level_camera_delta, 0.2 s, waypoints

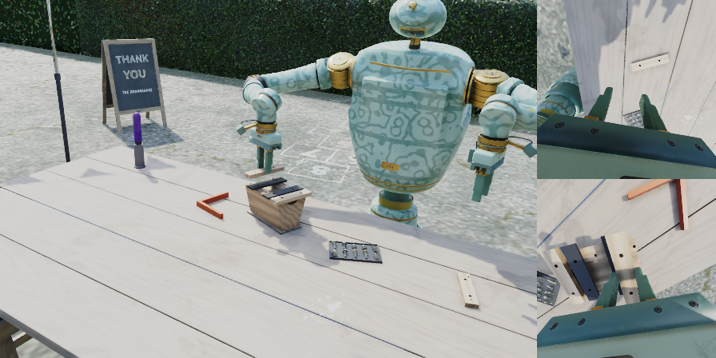R 9 525 1398, 0 100 0, -60 0 80, 30. L 561 455 1080, 0 100 0, -65 0 -76, 48. Base. Camera 692, 2 38 93, 100 -4 0

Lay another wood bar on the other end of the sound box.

R490514516500500500490 L500500500 B500500500
